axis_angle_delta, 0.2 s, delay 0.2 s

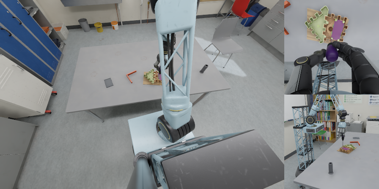R 575 -156 212, 0 -1 -100, -17 -99 1, 27, tips 0 -26 175, 30 10 178, 0 24 177, -30 95 176. Base. Camera 3 186 876, 47 -13 -88, -26 -96 0

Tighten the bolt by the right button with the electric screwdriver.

position: 0.0 0.0 0.1; gripper: 1.2; thumb: 0.0 2.4 -1.0; index: 0.0 -1.4 -0.7; middle: 0.0 -2.2 -0.8; ring: 0.0 0.0 0.0
base: 0.0 0.0 0.0
